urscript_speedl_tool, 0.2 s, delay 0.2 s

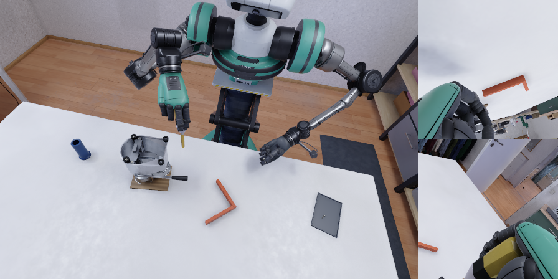R -54 491 429, 1 99 -16, 23 -15 -96, 26, tips 15 23 124, 23 65 125, 7 64 125, -10 44 56, -22 42 51. L 250 735 459, -73 -31 -61, 39 -92 -1, 0, tips 18 -40 106, 19 -53 107, 7 -45 63, -10 -43 56, -22 -42 51. Base. Camera 851, 4 80 60, 100 -5 0

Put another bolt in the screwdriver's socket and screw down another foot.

speedl(in_tool([0.061, 0.012, 0.003, 0.00, 0.00, 0.00]), a=5) # right
rq_move(225) # right
set_thumb([0.000, 0.000, 0.000]) # right
set_index([0.000, 0.000, 0.000]) # right
set_middle([0.000, 0.000, 0.000]) # right
set_ring([0.000, 0.000, 0.000]) # right
set_little([0.000, 0.000, 0.000]) # right
speedl(in_tool([-0.055, -0.021, 0.058, -0.29, 0.51, -0.41]), a=5) # left
rq_move(255) # left
set_thumb([0.000, 0.000, 0.000]) # left
set_index([0.000, 0.000, 0.000]) # left
set_middle([0.000, 0.000, 0.000]) # left
set_ring([0.000, 0.000, 0.000]) # left
set_little([0.000, 0.000, 0.000]) # left
set_base([0.000, 0.000, 0.00])
